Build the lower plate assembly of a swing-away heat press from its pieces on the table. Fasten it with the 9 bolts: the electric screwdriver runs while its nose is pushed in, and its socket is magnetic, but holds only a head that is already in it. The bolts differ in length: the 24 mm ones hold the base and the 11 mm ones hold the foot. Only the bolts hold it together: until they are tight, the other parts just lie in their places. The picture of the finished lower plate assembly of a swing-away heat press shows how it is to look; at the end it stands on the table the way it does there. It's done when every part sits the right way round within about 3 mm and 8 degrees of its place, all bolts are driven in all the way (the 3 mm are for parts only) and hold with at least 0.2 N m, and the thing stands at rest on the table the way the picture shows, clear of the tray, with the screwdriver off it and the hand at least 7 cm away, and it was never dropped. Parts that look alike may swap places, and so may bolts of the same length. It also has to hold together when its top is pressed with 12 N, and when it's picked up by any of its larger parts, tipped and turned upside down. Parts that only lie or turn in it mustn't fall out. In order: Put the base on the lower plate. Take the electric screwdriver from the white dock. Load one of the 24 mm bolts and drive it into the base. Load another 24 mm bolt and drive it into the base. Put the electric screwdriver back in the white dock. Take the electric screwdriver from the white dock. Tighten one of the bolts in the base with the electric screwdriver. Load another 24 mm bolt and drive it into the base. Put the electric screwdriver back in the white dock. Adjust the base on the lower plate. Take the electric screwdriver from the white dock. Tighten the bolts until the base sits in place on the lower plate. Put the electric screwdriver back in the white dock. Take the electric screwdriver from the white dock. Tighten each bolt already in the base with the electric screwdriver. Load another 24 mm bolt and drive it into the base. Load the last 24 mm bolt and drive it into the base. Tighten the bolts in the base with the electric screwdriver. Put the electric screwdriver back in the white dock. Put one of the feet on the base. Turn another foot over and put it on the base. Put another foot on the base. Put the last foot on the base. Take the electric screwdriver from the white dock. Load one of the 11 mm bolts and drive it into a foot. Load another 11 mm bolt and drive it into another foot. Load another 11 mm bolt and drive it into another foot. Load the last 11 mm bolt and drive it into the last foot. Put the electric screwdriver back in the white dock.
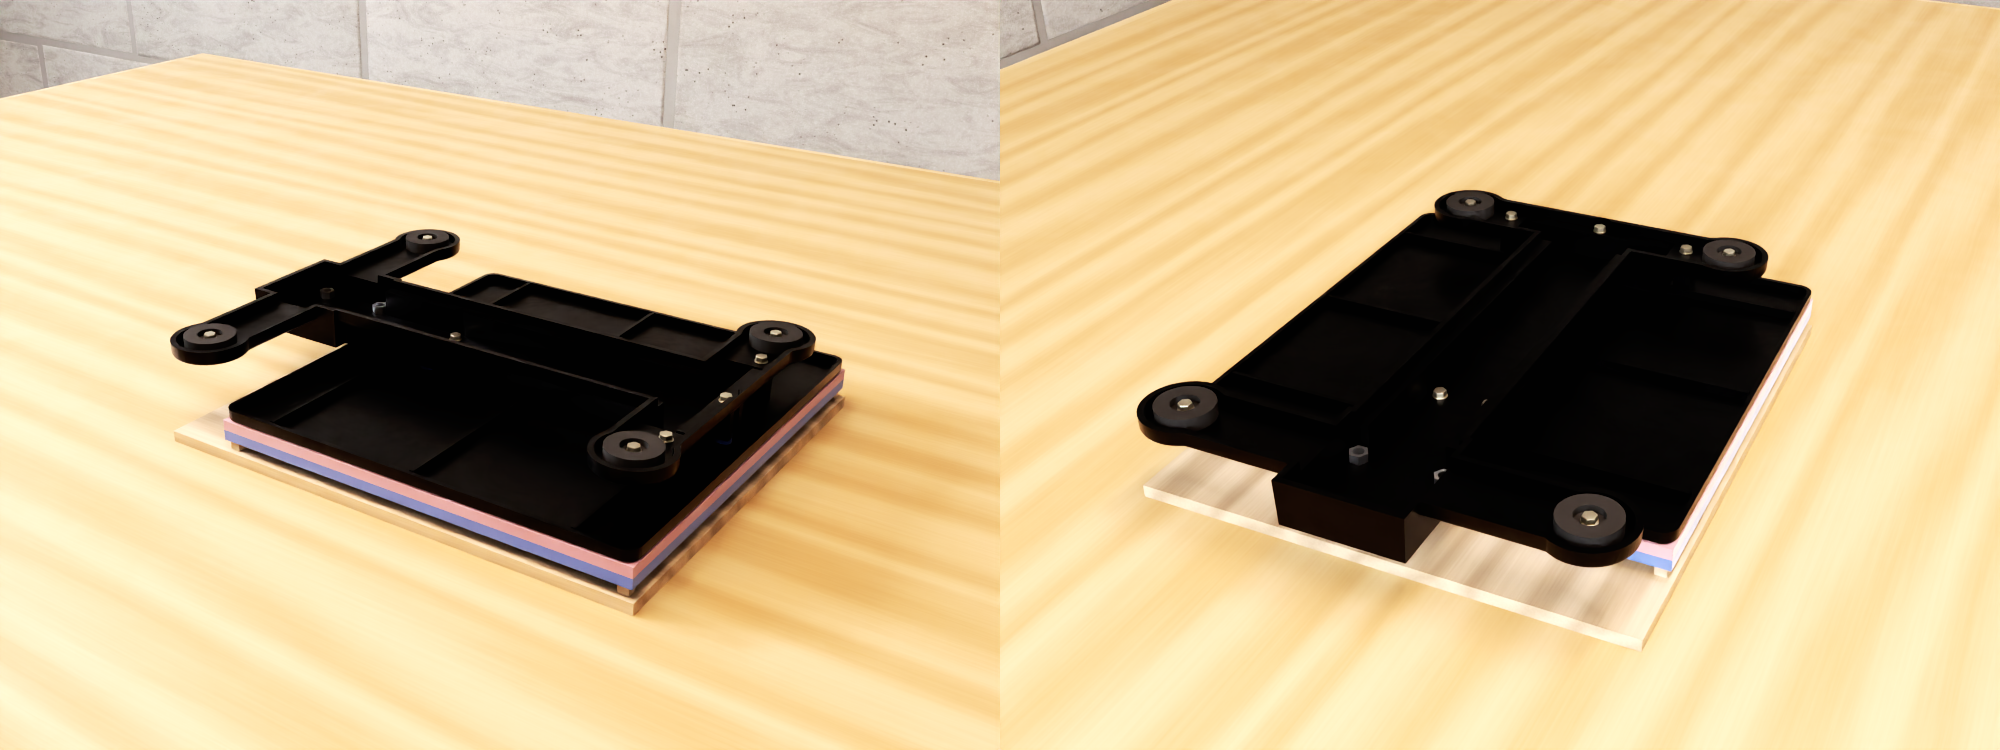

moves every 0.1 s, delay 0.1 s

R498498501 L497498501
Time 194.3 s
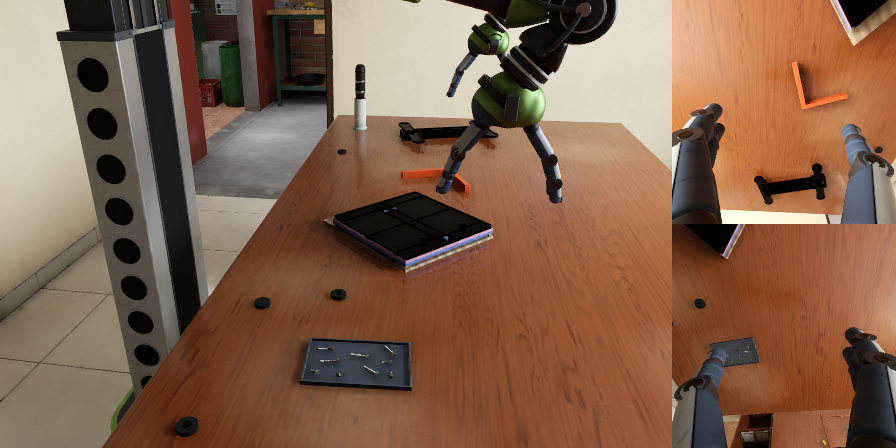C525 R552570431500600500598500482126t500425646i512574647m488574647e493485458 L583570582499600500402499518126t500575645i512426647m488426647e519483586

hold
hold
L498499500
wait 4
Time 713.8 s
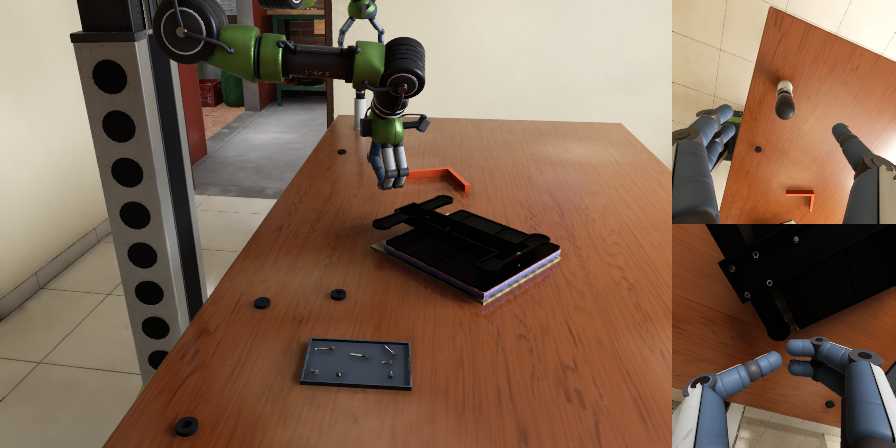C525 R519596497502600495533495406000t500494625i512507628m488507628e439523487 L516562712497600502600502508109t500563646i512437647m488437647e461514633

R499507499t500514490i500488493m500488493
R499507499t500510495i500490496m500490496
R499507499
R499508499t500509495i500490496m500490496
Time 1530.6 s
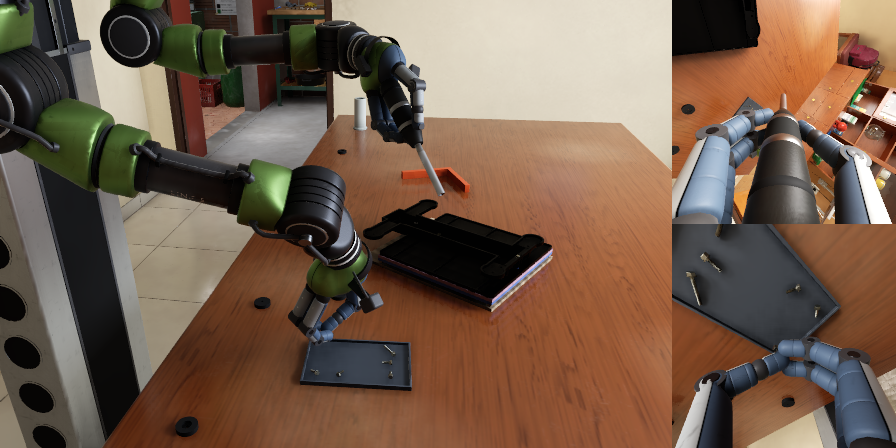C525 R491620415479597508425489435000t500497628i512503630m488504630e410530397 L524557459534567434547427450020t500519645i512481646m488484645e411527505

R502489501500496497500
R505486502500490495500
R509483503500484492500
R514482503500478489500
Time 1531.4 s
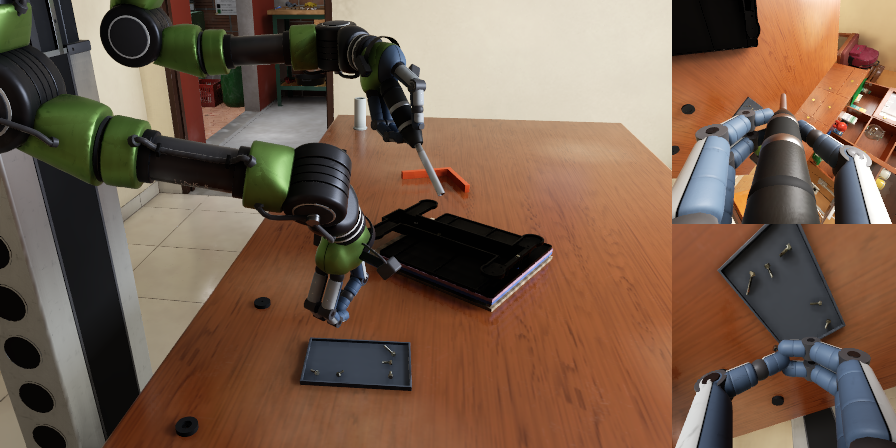C525 R498612416496600504451502413000t500497628i512503630m488504630e410530397 L524557459534567434547427450020t500519645i512481646m488484645e411527505

R525486505504466475500
R526486505505467473500
R526487505505468471500
R527487505506469470500
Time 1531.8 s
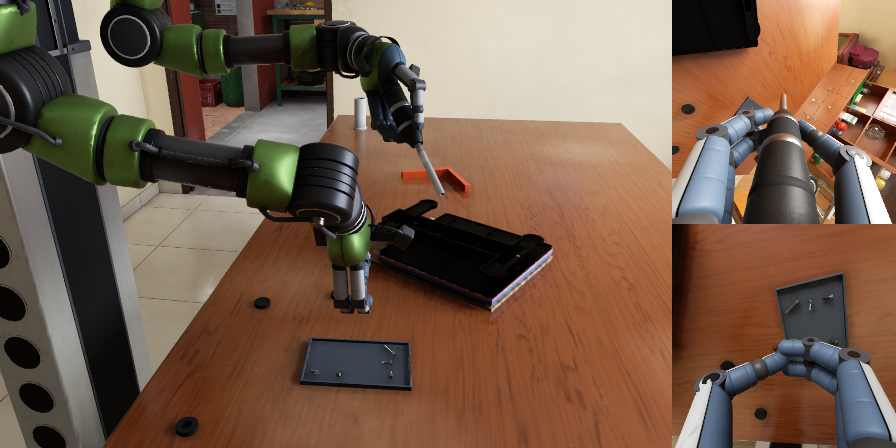C525 R506608418516598510483512402000t500497628i512503630m488504630e411530397 L524557459534567434547427450020t500519645i512481646m488484645e411527505

R528486505507471468500
R528486504509473467500
R528486504511475466500
R529486503512477465500
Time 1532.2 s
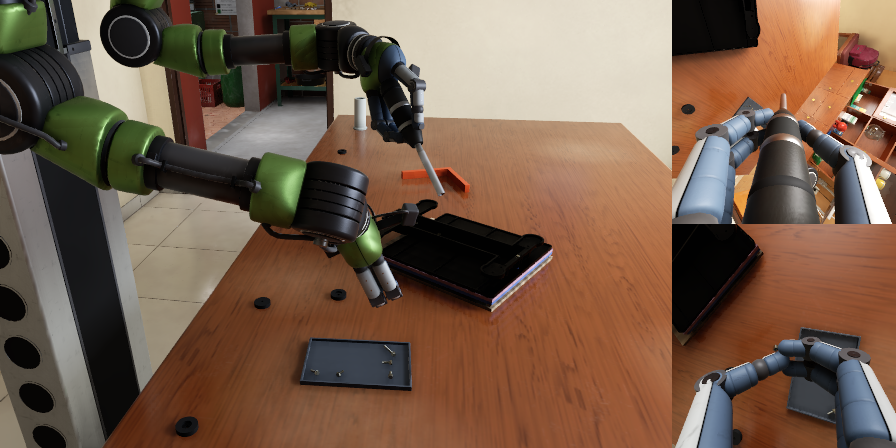C525 R516604420544585529525519405000t500497628i512503630m488504630e416530397 L524557459534567434547427450020t500519645i512481646m488484645e411527505

R530487503514479465500
R531487504514481466500 L498500500
R529487506515484468500 L496501500
R526487508514487473500 L494504500
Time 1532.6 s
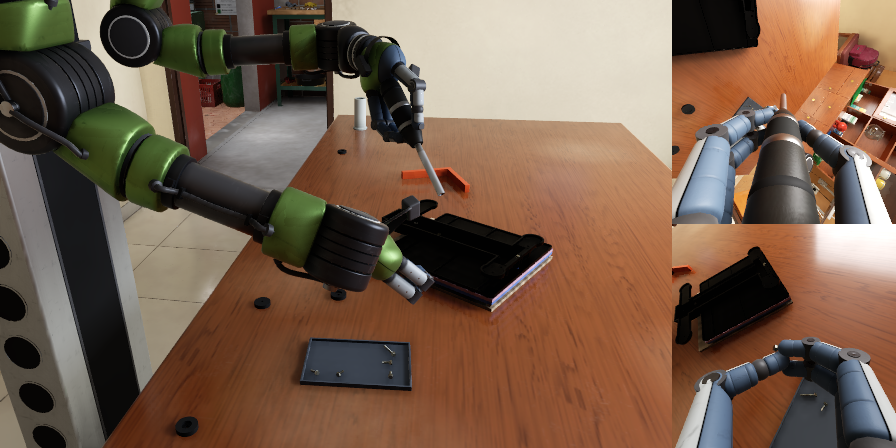C525 R526600422562559552552518417000t500497628i512503630m488504630e428529394 L524557459534567434547427450020t500519645i512481646m488484645e411527505

R521488511512491479500 L492507499
R516490513509494485500 L491511497
R510492514506497491500 L491514494
R506494513503498495500 L492516491
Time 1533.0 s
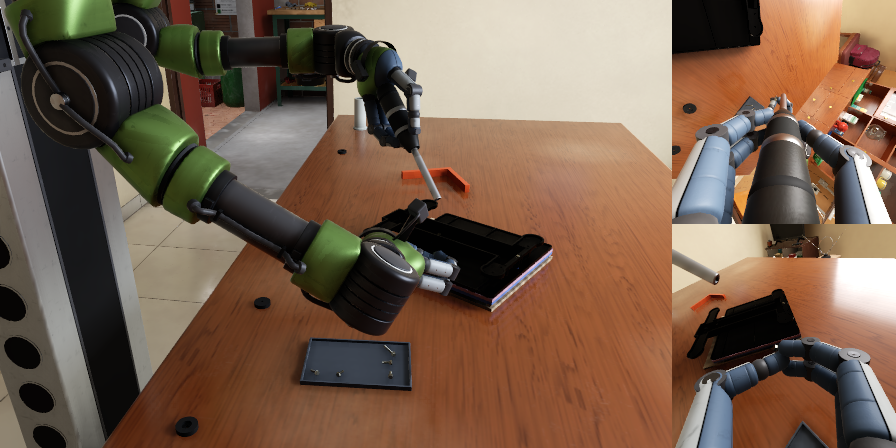C525 R533596426567537565564516425000t500497628i512503630m488504630e440527392 L523560458534567434547427450020t500519645i512481646m488484645e409526506

R503496510 L494517489
R502497507 L496516489
L498513490
L499510491
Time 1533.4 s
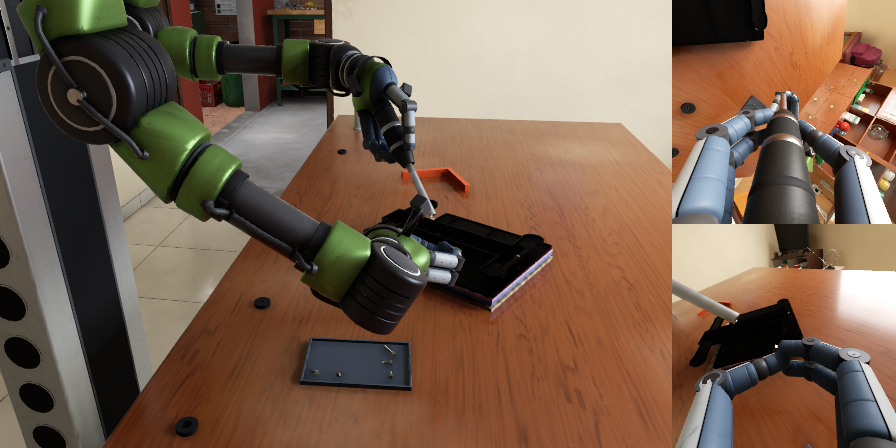C525 R535595429567534566566515426000t500497628i512503630m488504630e441526392 L521565455534567434547427450020t500519645i512481646m488484645e409526508

L499506493
hold
L499501498
hold
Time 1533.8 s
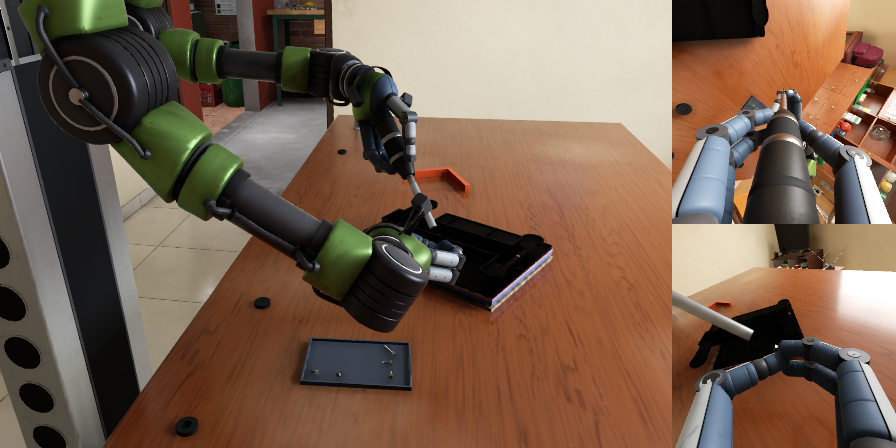C525 R535595429567534566566515426000t500497628i512503630m488504630e441526392 L521568453534567434547427450020t500519645i512481646m488484645e410526508

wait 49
Lm500523489
hold
hold
hold
hold
hold
hold
hold
hold
hold
hold
hold
hold
hold
hold
L499499501502505496500
L499499500508516485500
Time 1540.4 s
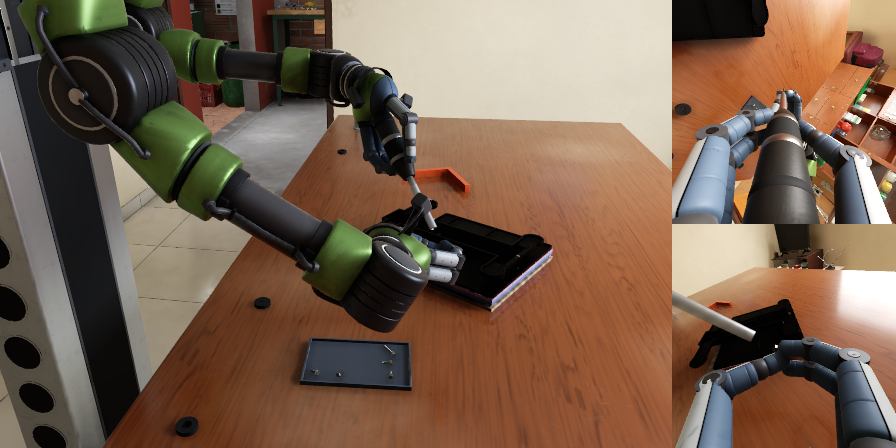C525 R535595429567534566566515426000t500497628i512503630m488504630e441526392 L521568452533567433546427450020t500519645i512481646m488484645e410526508

L499499500515528473500
L499499501519536465500
L498500501521540461500
L498500502522541460500
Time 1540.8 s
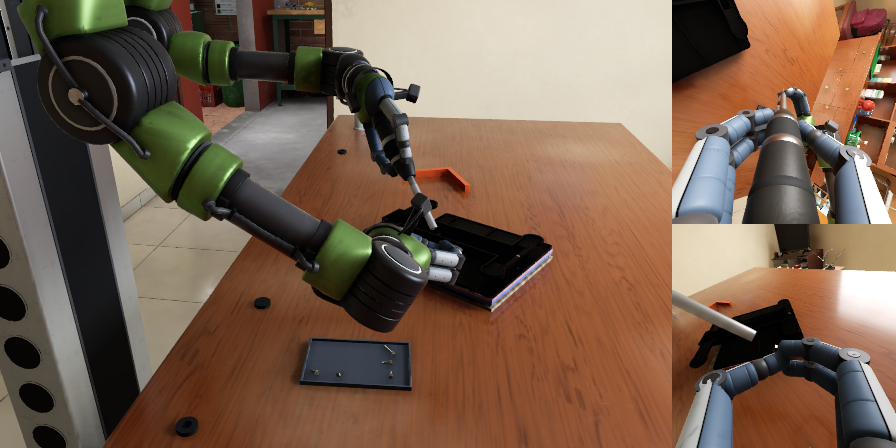C525 R535595429567534566566515426000t500497628i512503630m488504630e441526392 L521568452533568435503430429020t500519645i512481646m488484645e417528506

L498499501522542460500
L499499501522542460500
L499499501522542461500
L499499501522542461500
